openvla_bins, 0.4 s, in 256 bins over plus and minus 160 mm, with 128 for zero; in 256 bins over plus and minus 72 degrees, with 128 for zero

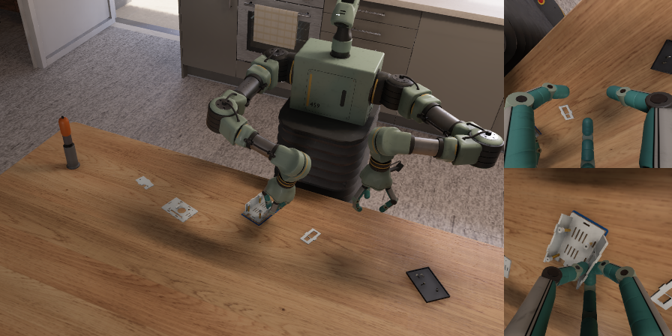R 63 130 1640, -26 60 76, 68 67 -30, 0, tips 0 -8 146, 7 6 144, -3 6 145. L 358 112 1541, -5 79 61, 87 33 -36, 62, tips 0 39 141, 34 -19 141, -33 -20 141. Base. Camera 1158, 4 -79 -61

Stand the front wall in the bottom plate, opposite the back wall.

124 132 134 126 126 129 2 128 128 128 128 128 128 128 128 128 128 128 128 128 128 128 112 128 128 128 128 128 128 128 128 128 128 128 128
